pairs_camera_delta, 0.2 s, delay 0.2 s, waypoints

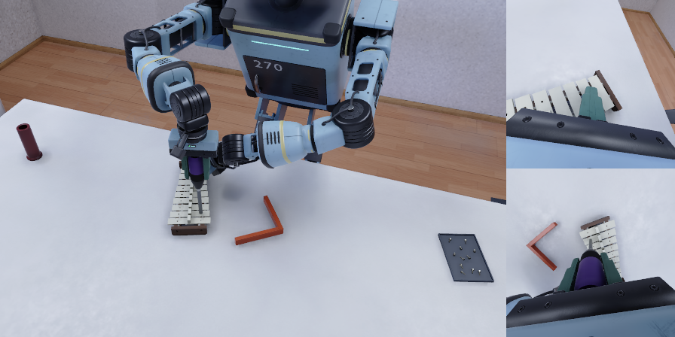R -140 12 1170, -1 75 66, -100 -5 5, 38. L -176 -5 1387, -63 21 75, 55 -55 62, 0. Base. Camera 965, 0 -75 -67

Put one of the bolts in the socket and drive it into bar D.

R: position x=-1 y=+3 z=+2 rotation rx=+0.6 ry=+0.1 rz=+0.0 grip=-36 | L: position x=+1 y=+6 z=+6 rotation rx=-0.2 ry=+0.8 rz=-0.7 grip=+1 | base forward=+0 left=+1 turn_left=+0.0
